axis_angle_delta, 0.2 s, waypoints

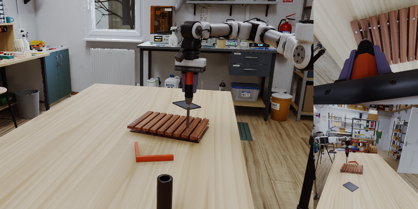R 645 -82 218, 0 0 -100, 97 -23 0, 31. Base. Camera 604 1042 494, 14 -95 -29, -99 -15 1

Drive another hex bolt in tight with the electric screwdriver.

position: 0.0 0.0 -0.4; rotation: 0.02 -0.97 0.24 0.1; gripper: 0.0
